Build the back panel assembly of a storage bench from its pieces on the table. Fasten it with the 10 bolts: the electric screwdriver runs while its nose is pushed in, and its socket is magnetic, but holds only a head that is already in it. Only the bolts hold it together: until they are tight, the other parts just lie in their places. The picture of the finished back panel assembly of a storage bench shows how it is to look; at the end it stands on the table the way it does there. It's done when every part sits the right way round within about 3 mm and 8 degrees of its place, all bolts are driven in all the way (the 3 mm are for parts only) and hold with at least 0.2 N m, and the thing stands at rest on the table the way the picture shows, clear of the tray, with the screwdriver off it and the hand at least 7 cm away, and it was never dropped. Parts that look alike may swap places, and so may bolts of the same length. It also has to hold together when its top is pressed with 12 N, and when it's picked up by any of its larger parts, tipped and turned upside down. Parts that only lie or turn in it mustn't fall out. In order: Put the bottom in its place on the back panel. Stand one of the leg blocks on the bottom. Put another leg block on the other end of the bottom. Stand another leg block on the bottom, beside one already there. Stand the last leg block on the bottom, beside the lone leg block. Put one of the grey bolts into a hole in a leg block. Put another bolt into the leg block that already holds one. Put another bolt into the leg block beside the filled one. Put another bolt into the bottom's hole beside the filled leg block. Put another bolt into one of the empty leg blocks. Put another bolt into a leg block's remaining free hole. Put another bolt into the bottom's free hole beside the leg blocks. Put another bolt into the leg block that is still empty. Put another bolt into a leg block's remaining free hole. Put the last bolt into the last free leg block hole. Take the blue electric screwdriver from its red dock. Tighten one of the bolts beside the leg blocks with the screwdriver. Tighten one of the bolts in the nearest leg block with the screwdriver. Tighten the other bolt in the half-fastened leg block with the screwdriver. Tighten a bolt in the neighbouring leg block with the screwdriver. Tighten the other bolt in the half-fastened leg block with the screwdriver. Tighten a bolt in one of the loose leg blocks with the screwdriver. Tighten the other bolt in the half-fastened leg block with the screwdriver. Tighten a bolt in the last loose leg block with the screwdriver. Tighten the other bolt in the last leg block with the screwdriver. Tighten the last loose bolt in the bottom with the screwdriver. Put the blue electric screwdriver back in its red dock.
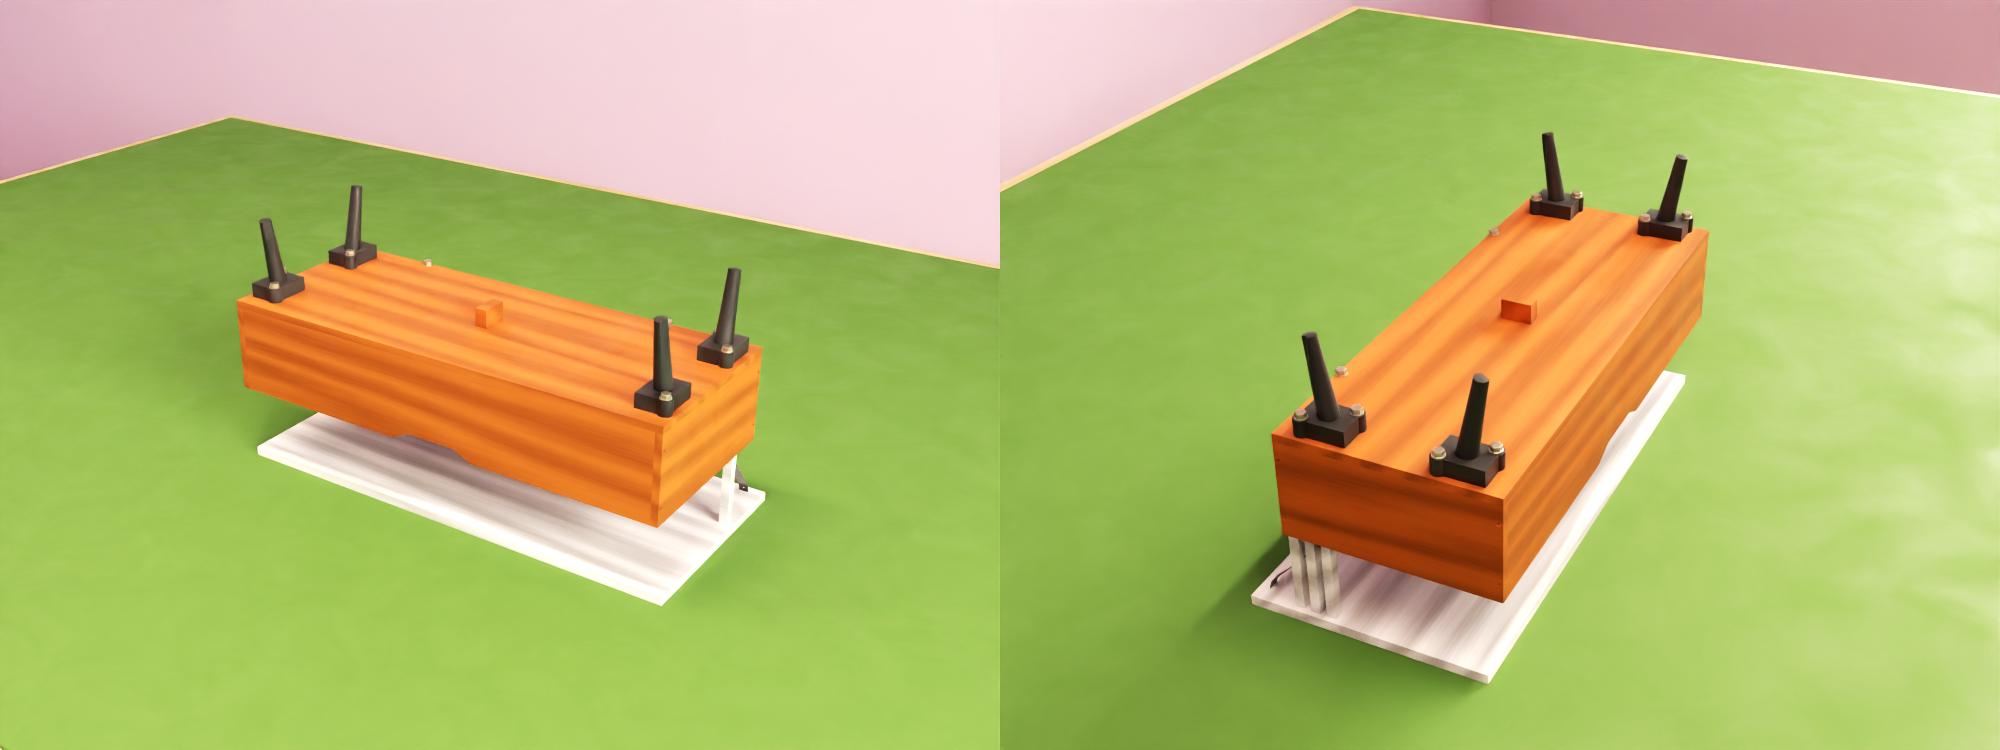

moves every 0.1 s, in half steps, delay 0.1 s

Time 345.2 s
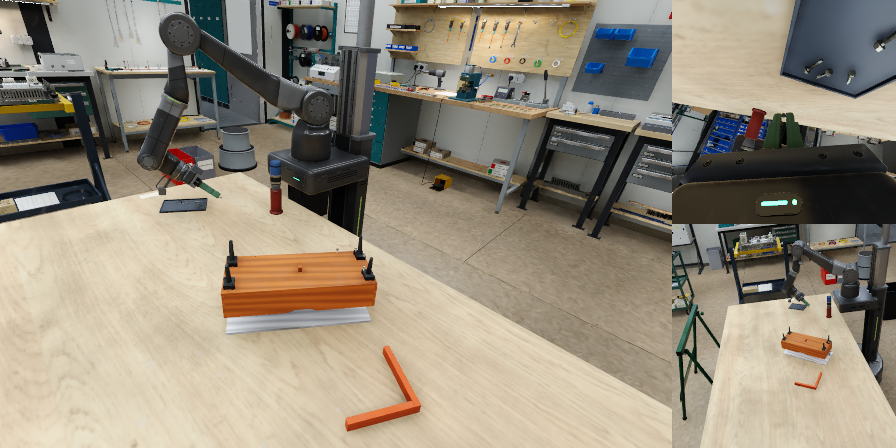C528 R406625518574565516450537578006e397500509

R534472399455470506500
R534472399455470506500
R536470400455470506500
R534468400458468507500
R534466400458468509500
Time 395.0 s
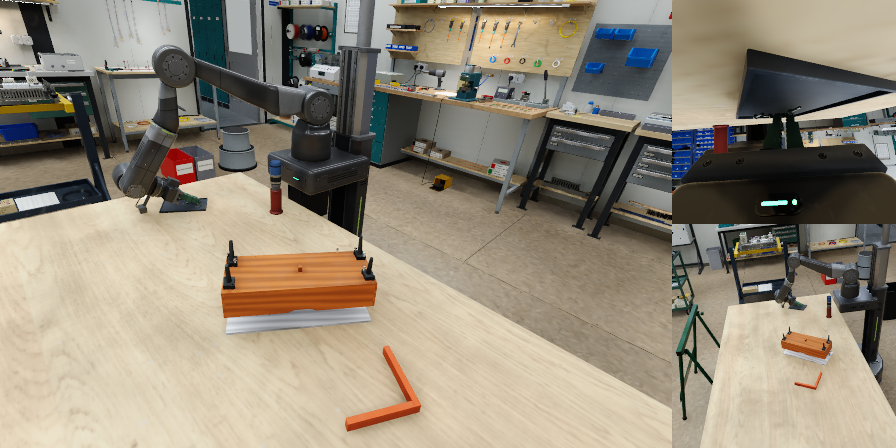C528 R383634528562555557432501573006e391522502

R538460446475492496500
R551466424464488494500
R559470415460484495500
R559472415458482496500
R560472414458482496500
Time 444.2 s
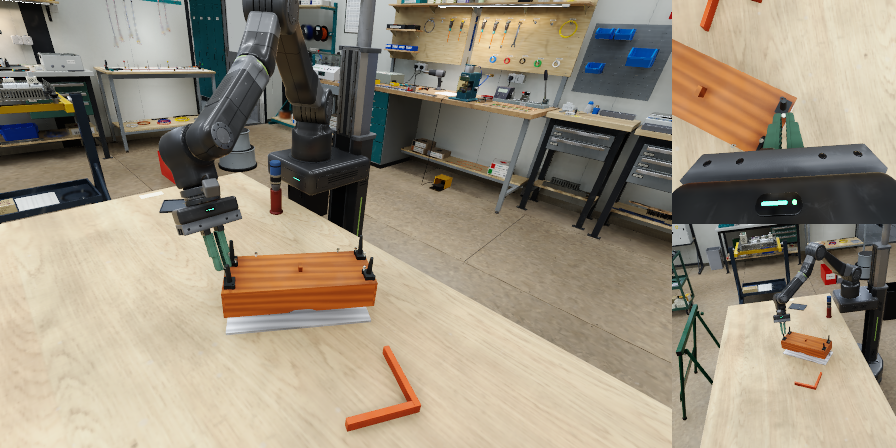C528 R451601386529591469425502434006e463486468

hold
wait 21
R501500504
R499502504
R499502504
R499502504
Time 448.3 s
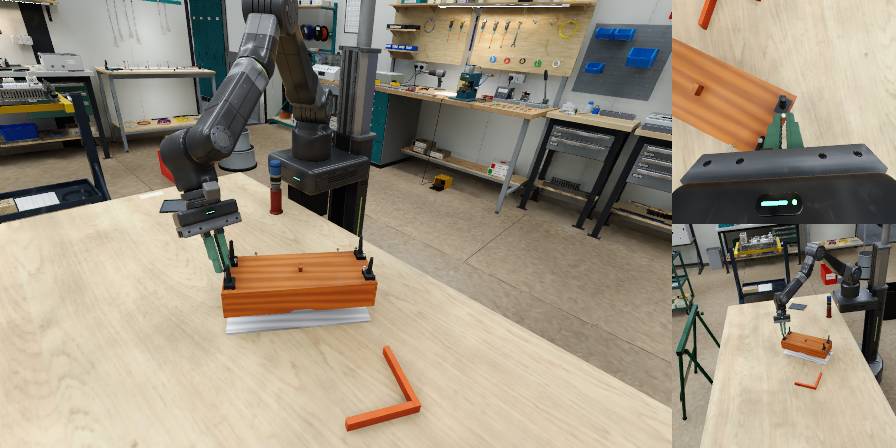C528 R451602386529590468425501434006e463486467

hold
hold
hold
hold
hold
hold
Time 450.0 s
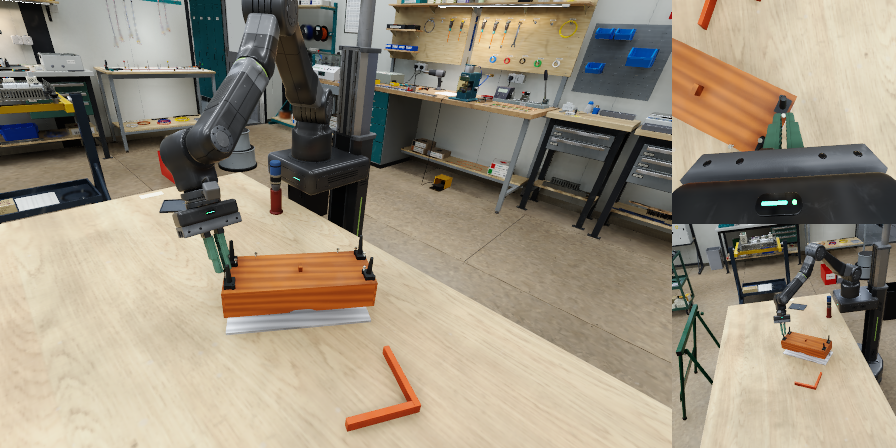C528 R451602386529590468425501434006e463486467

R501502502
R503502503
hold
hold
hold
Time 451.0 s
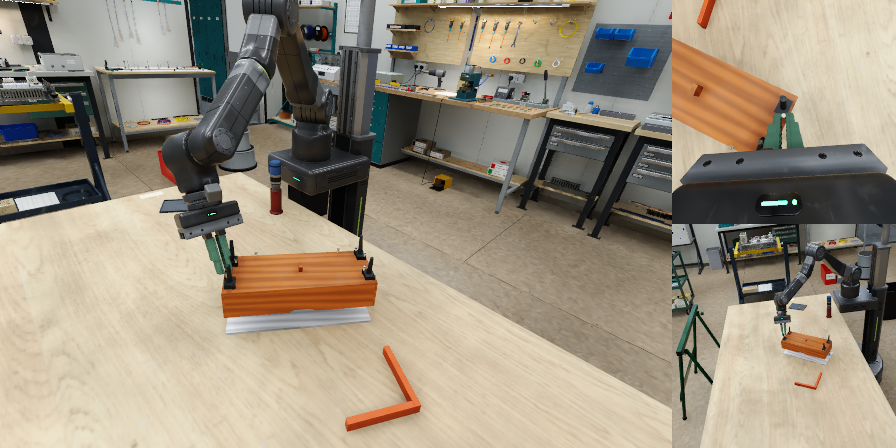C528 R452603386529591469425501434006e463487467

hold
hold
hold
hold
hold
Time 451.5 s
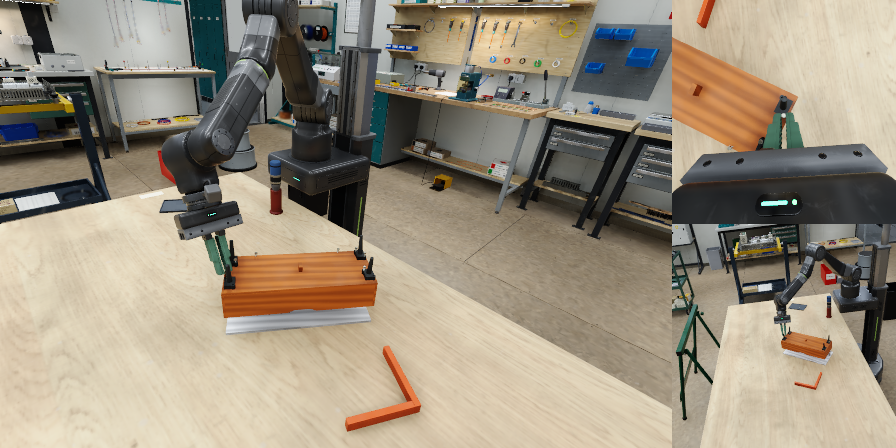C528 R452603386529591469425501434006e463487467

hold
hold
hold
hold
hold
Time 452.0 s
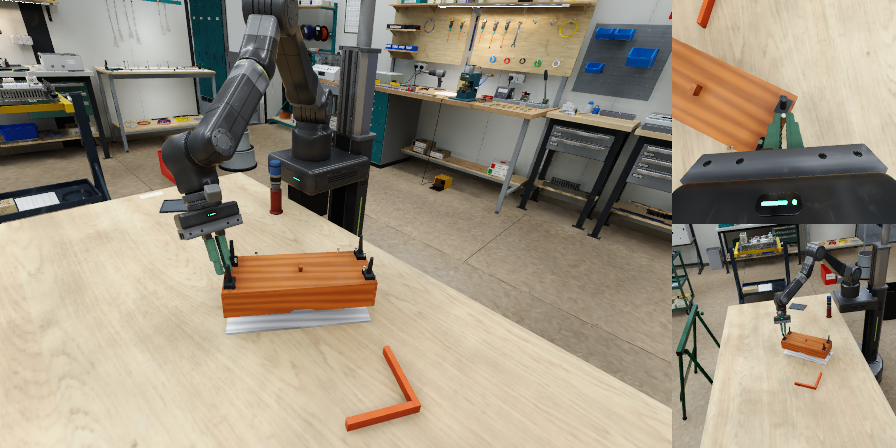C528 R452603386529591469425501434006e463487467

hold
hold
hold
hold
hold
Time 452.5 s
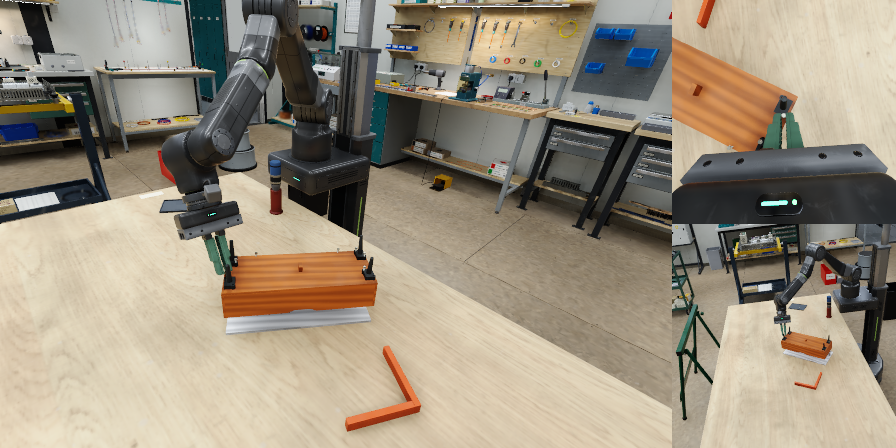C528 R452603386529591469425501434006e463487467

hold
hold
hold
hold
hold
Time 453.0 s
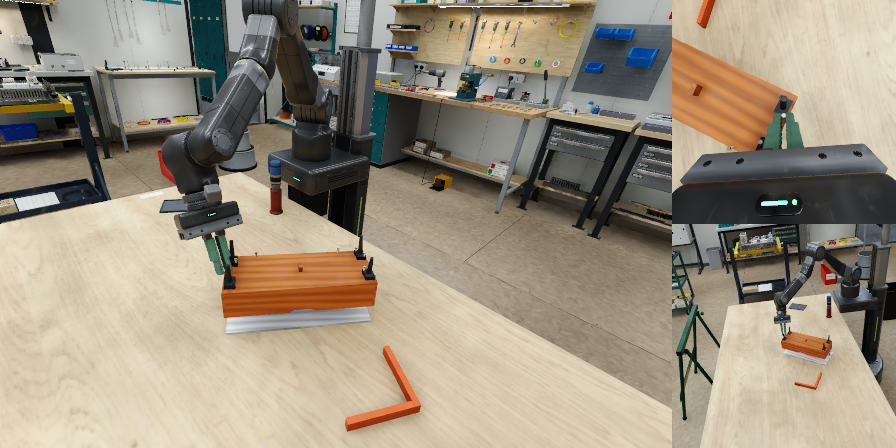C528 R452603386529591469425501434006e463487467

hold
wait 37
R501500502
hold
R499502503
R499500503500500500514
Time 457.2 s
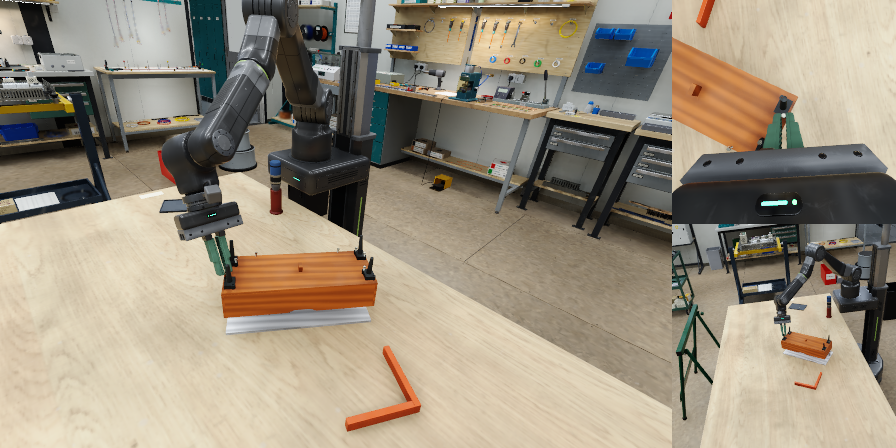C528 R452604386529591469425501434006e463487467

R499500503500500500504
R499492504
R495472510
R489452521501500502500
R477440542505500509500
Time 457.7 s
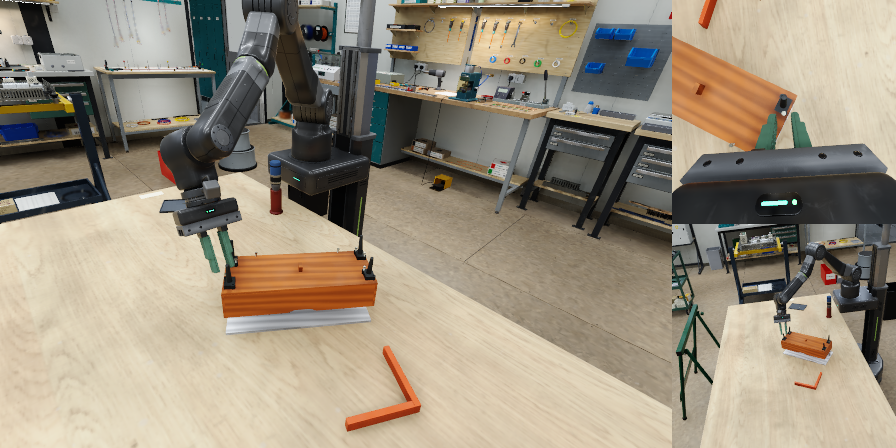C528 R450599388528591469425501434010e463483470

R470438560512498515500
R466438570516496520500
R460446578518496525503
R456466590520496527500
R457490599520496527500
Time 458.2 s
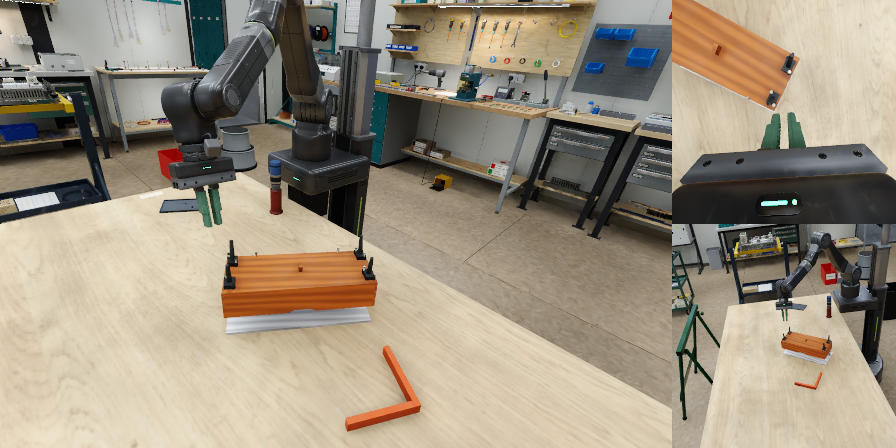C528 R440585407511598483427496432010e466469482

R455516599520496527500
R456534595520494525500
R457544592519494523500
R459544593519496523500
R462542595519496523500
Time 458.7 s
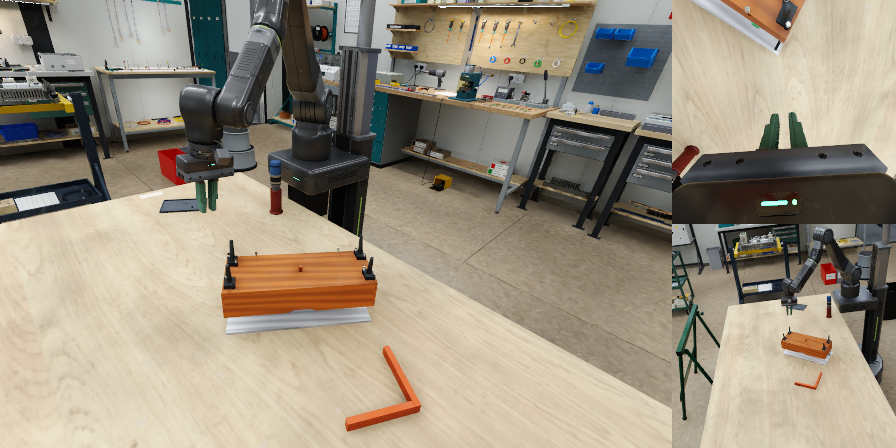C528 R429593430491600499431493428013e465466486

R461542593519496523500
R457542592519496523500
R454542591519496523500
R455542588519496523500
R457542588518496521500
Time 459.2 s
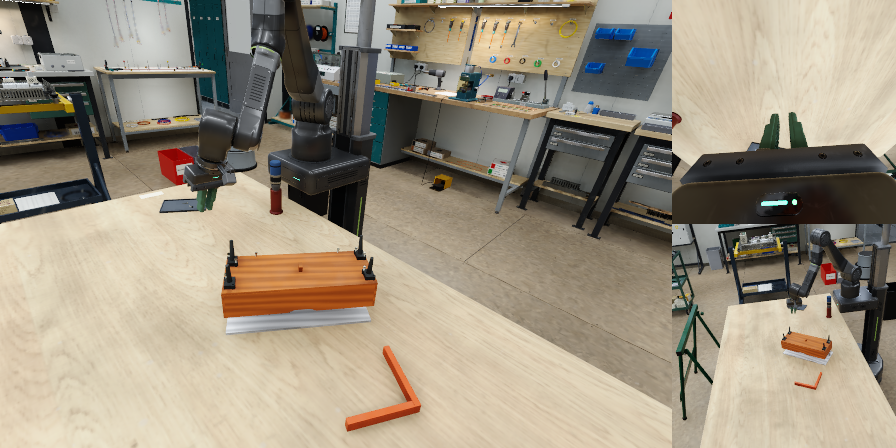C528 R416606457468593517436492424013e460471482

R457542588518496521500
R457542588519498523500
R458540590519498523500
R457538592518496521500
R457536592520496520500
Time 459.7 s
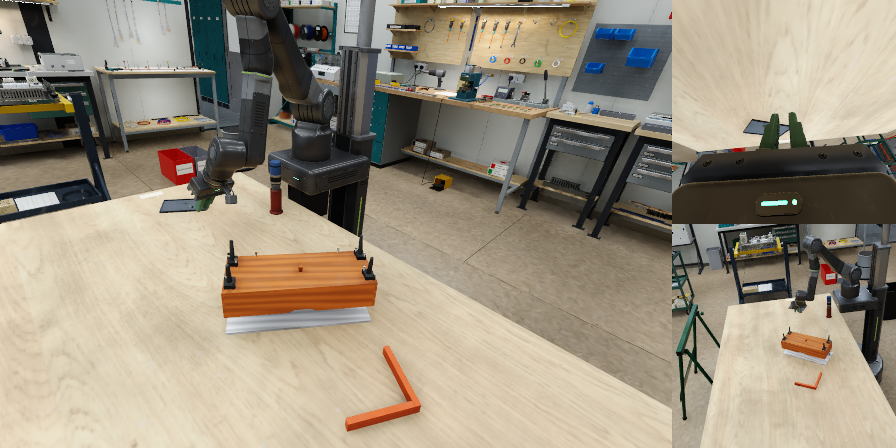C528 R406616478451582531439493421013e450479477

R459534592520496520500
R461532591520496520500
R461530591520496520500
R462526584518498519500
R466520572515498518500
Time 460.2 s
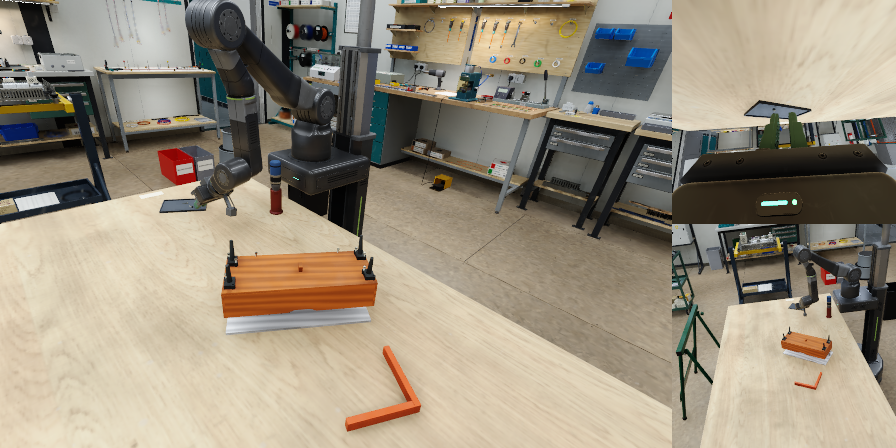C528 R394626503436564543442498418013e430496475

R475514554513498512500
R483508536509500507500
R492504520
hold
hold
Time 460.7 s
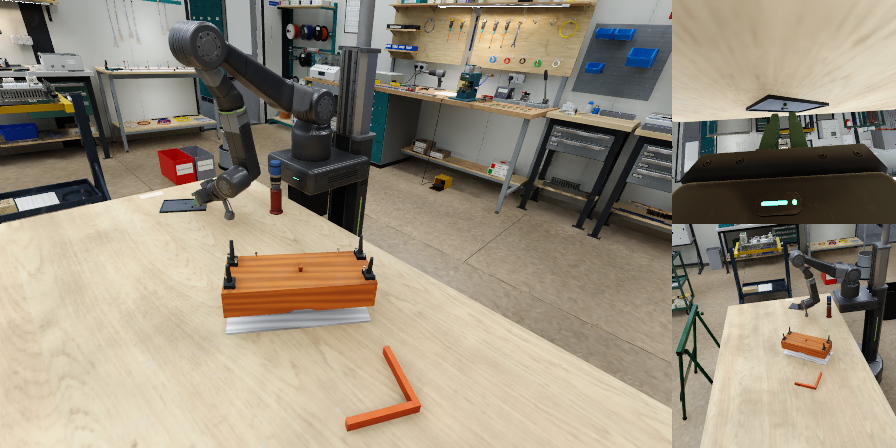C528 R389629514431555548443500418013e418507477

hold
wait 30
R499498503
R484502510
R466508519500502500500
R463516520500504500500
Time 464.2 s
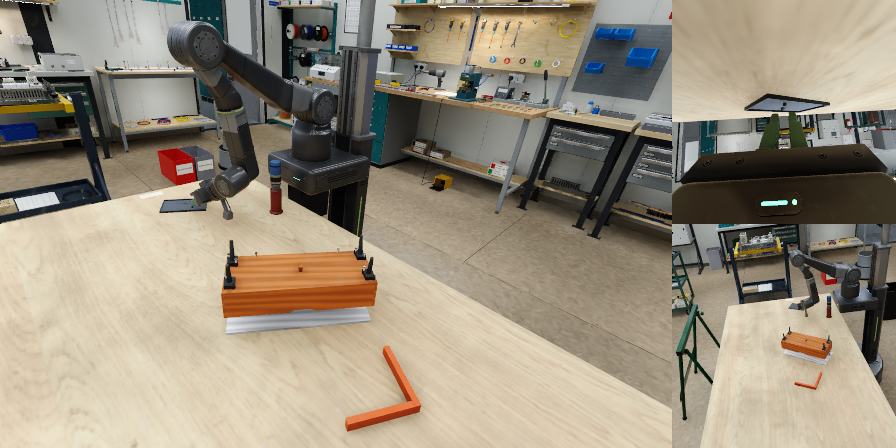C528 R385630516432555548442500418013e414508481

R470520517
R485516512
R496510506
R503506501
R503506501
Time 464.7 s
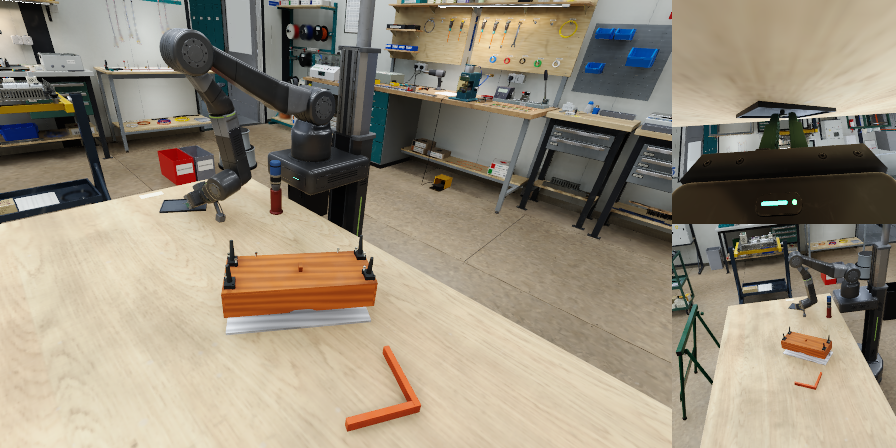C528 R381633518432555549441500419013e408512484

R502504499
R500504500498502501500
hold
R503502501500500500500
R503502501500500500487
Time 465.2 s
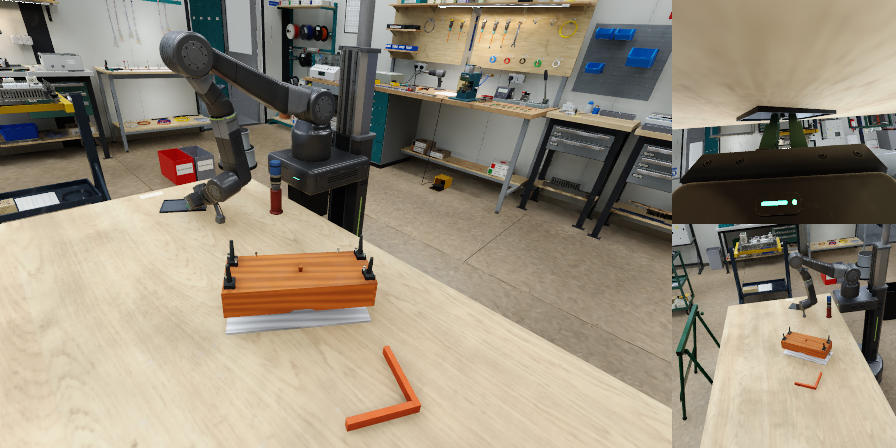C528 R381634518432555549441499419013e408513483

hold
hold
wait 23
R500500500
R501486491492504503500
R505464479484510508500
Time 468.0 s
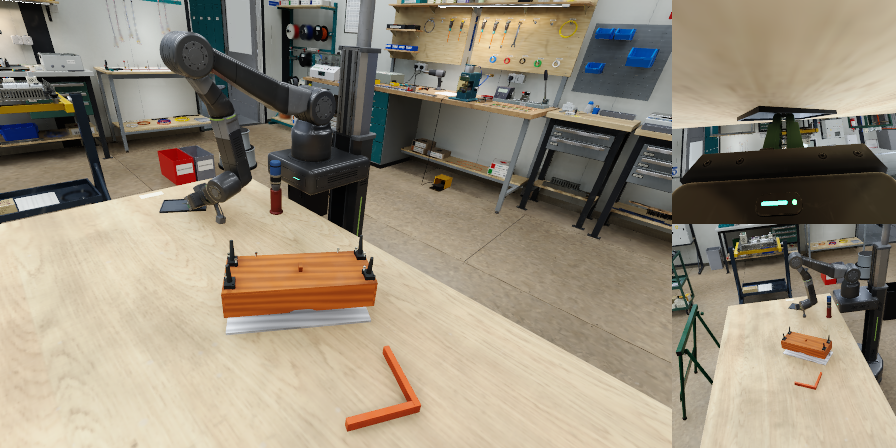C528 R381634518432554550441500419006e408513483

R513454459467522514500
R518456438452536520500
R519454429447542523500
R520450431445546524500
R519446436444548522500
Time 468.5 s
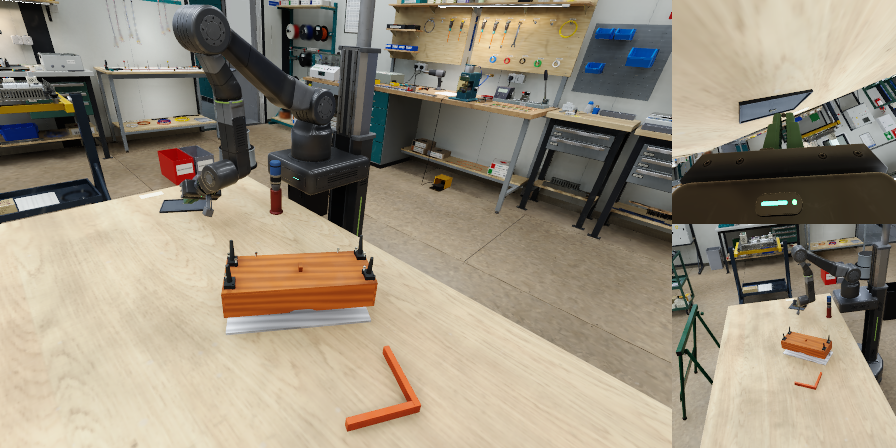C528 R384624505435561546426465442006e422497480

R519444434444548522500
R519444436446548522500
R522444437448550521500
R520442437450554520500
R520440437449554518500
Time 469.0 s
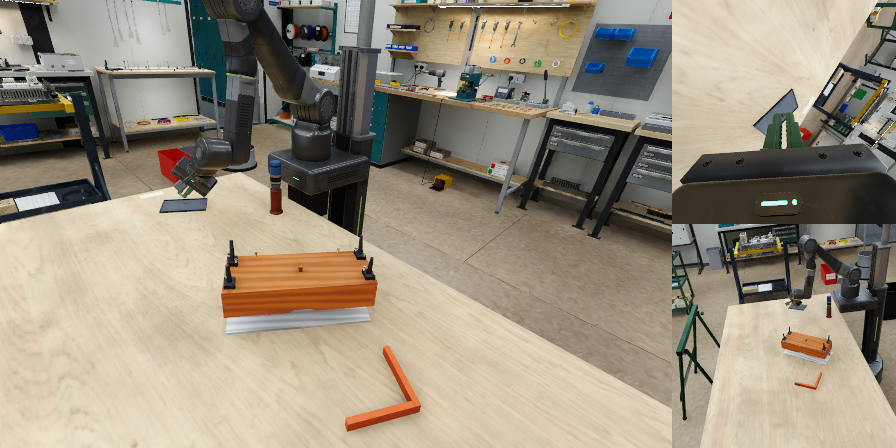C528 R390608487442571540425435506006e440480482

R517442436451554518500
R517442436453556517500
R518442438452558515500
R519440440452558515500
R521442439456560514500
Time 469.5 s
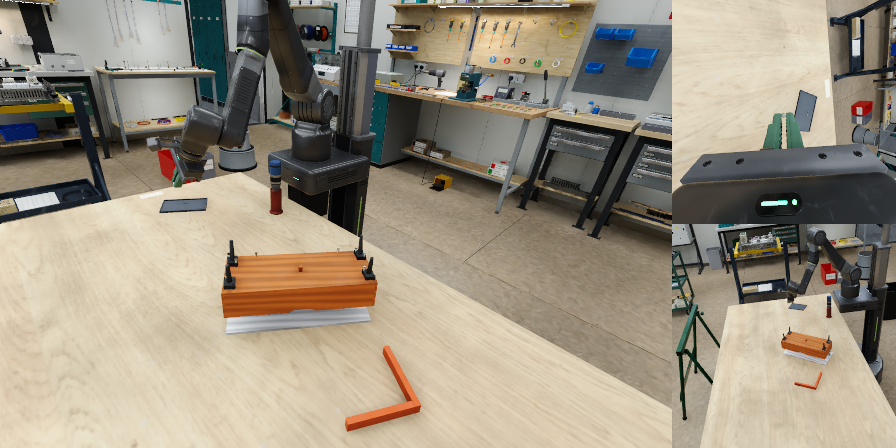C528 R395591467450580533461446575006e455467489

R521444439458560513500
R517456436457562511500
R516472433457562511500
R516490433461560510500
R518506438464558507500
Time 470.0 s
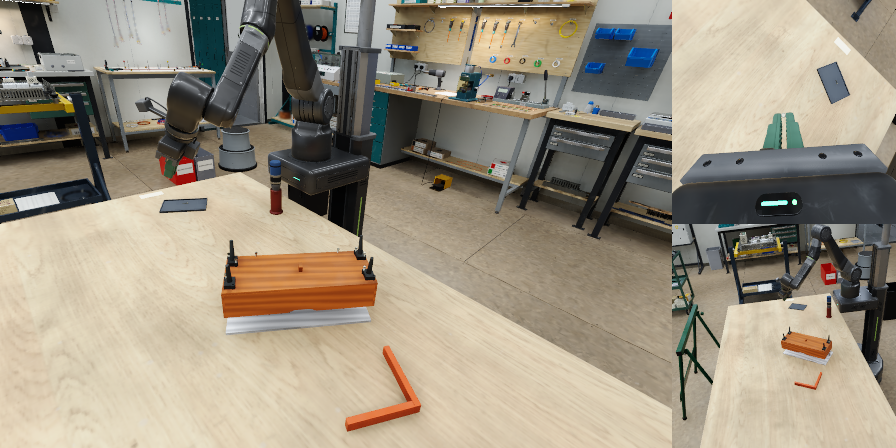C528 R401580449458587526518481596006e459465489

R515514452472546504500
R511514466482530502500
R507508485490516502500
R503502497496506501500
hold
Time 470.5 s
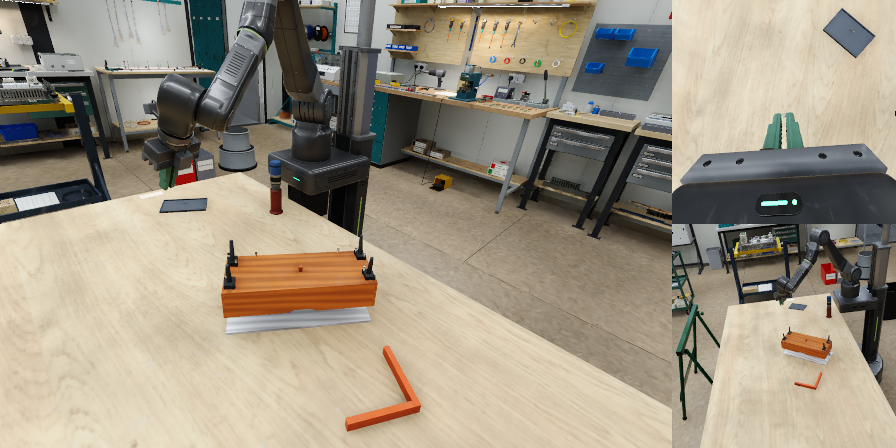C528 R404583439463590522548499588006e460468485

hold
hold
B500503500
B500511500
B500522500
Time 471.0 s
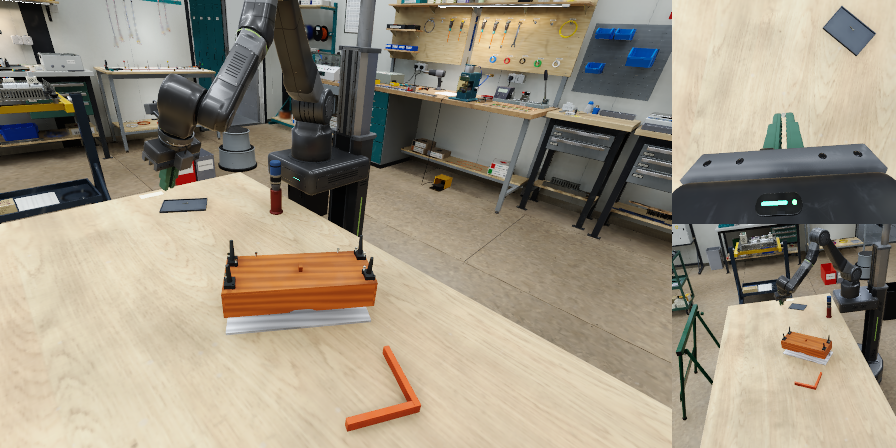C528 R405583438463590522548499588006e461469483

B500533501
B500542501
B501550501
B501557500
B500562501
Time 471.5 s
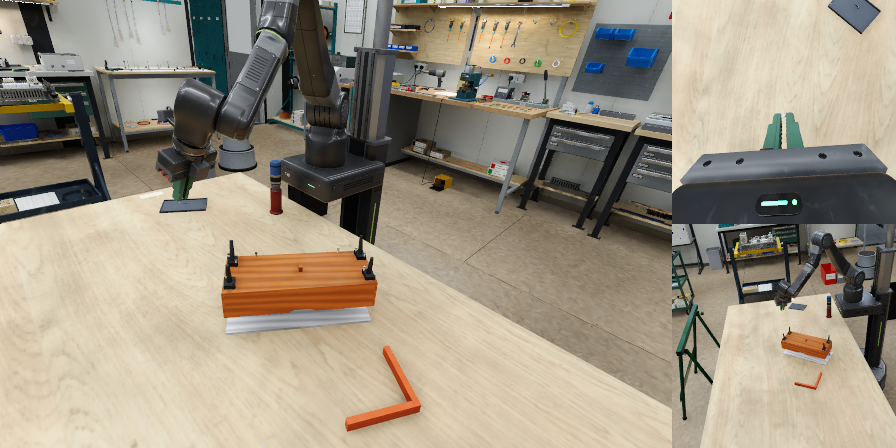C528 R419583423463590521548499588006e473469471

B500565501
R501498502 B500566501
B500566501
B500563501
B501559501
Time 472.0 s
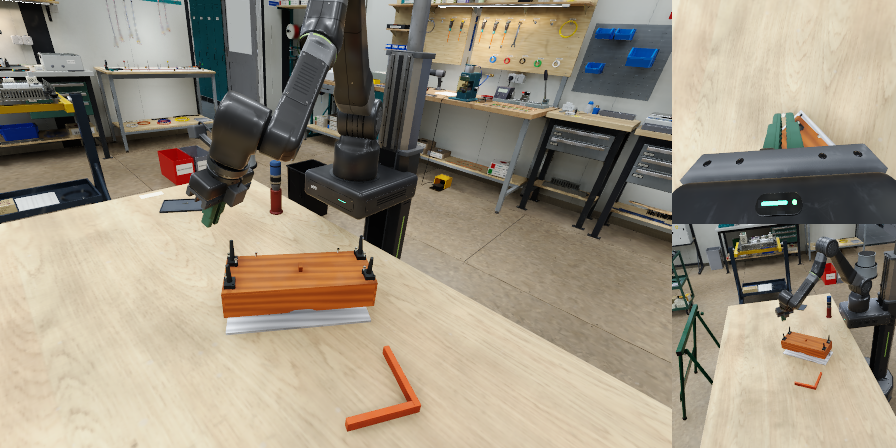C528 R445583396463590522548499588006e498469445

B501553501
B500545500
B500536500
B500526501
B500515501
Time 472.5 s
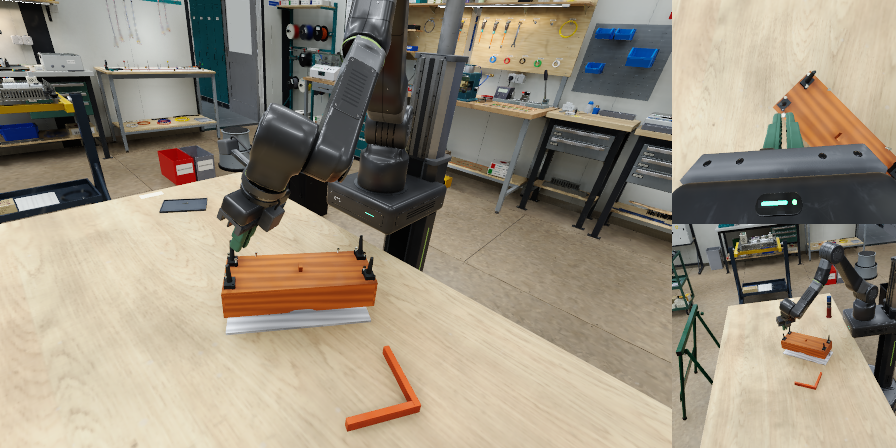C528 R463583377462590521548499588006e519468424

hold
hold
hold
hold
hold
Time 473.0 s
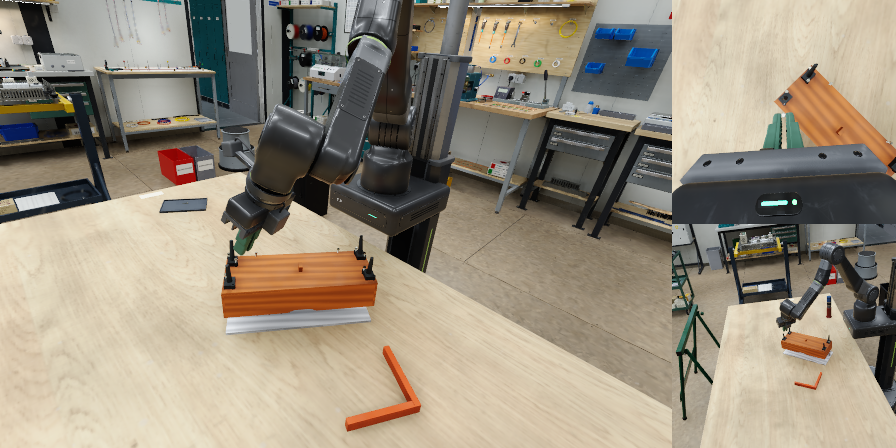C528 R464583377463590521548499588006e520469423

hold
hold
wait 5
R497510503
R492532507
R485550512
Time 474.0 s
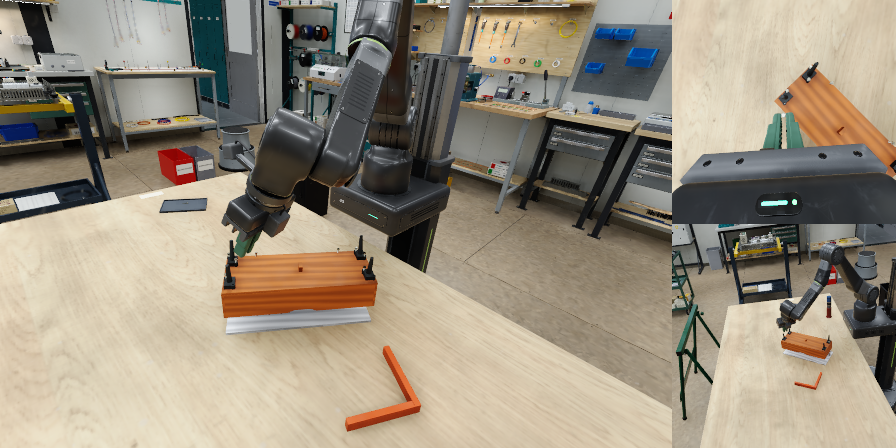C528 R463586377463590522548499588006e519470422

R479558514498502501500
R482552515
R484542514
R489530510
R496516506
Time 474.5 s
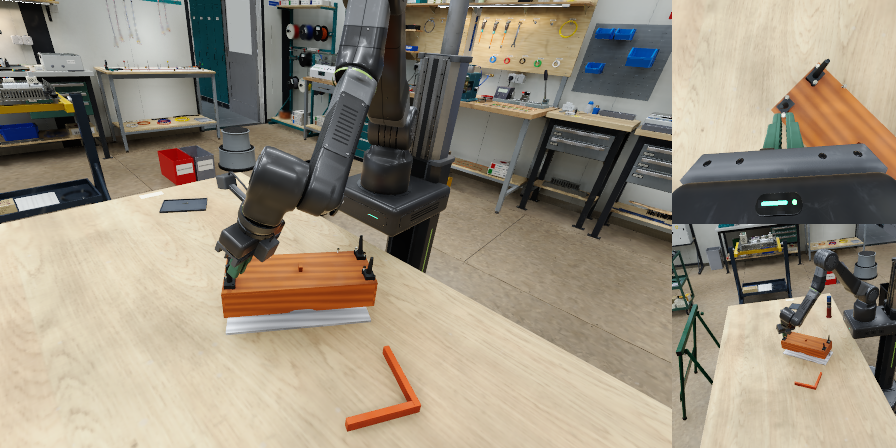C528 R459599380463590521549499587006e514476417

R501506502
R501502502
R501504502
R501506502
R503504501
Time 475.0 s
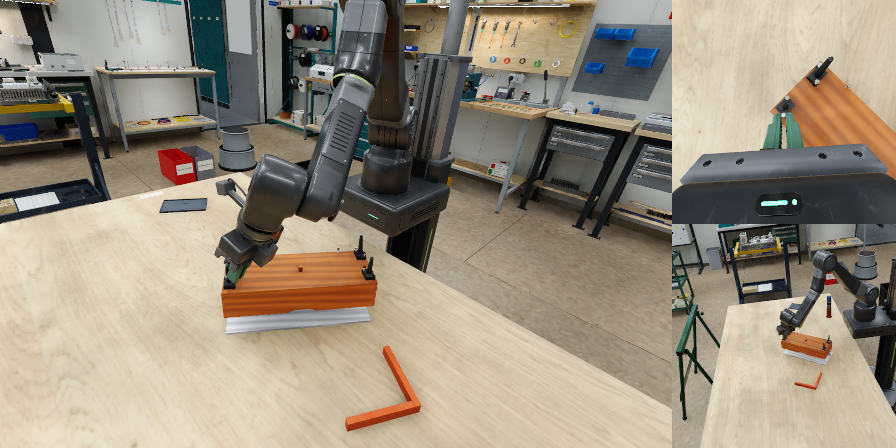C528 R459601380462590521548500587006e513478416

hold
R501498502
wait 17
R499500503
R496502501
R496504501
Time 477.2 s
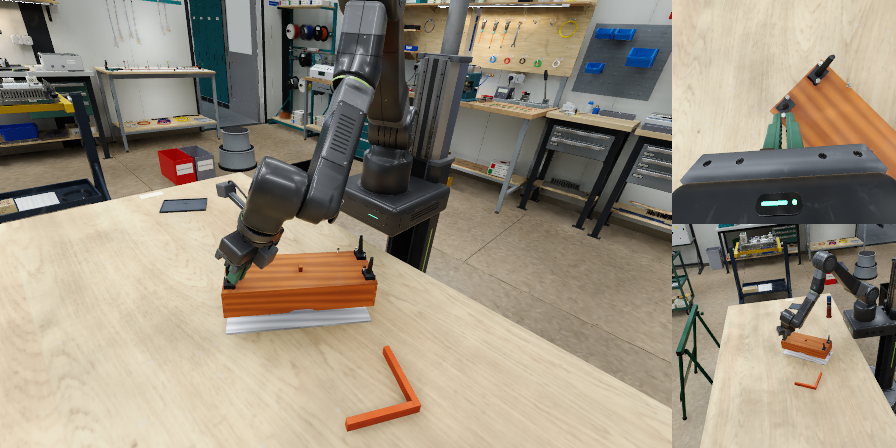C528 R459602380462590521548500587006e513478415

R499504503
R499502504
R499502504
R501504502
R501506502
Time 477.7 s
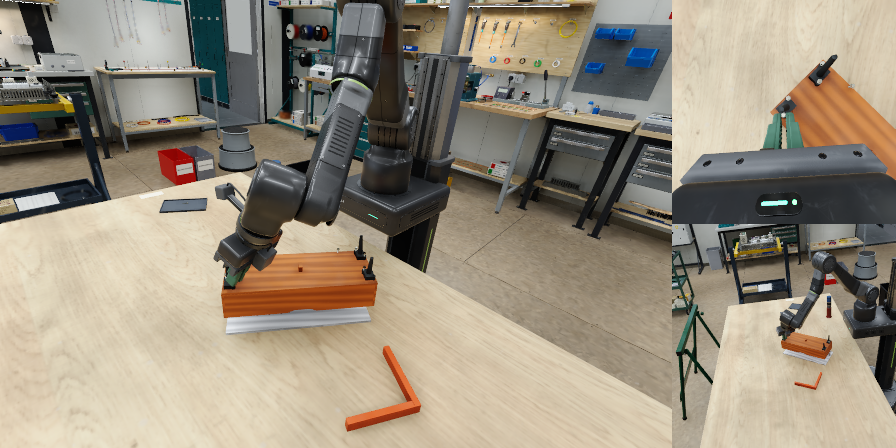C528 R458603380462590521548500587006e513479415

hold
hold
hold
hold
hold
